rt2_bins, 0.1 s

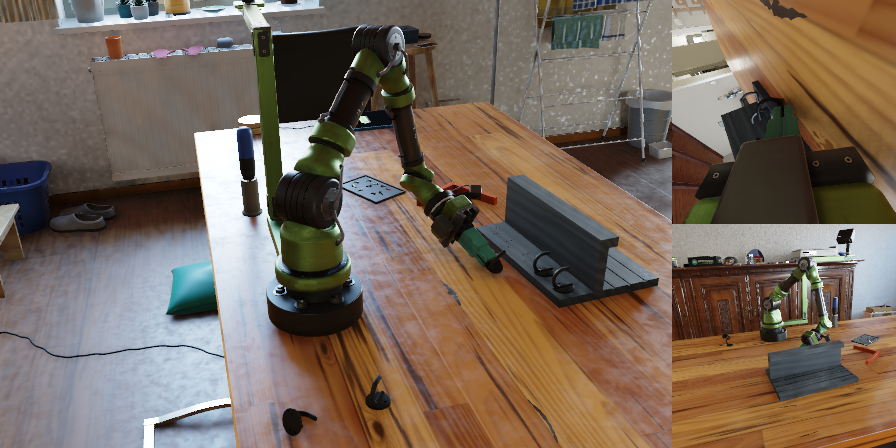R 347 51 785, 38 -79 -48, -21 43 -87, 3. Camera -171 -1057 1447, 18 88 -44, 97 -22 -4

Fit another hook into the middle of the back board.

0 128 128 128 128 128 128 254
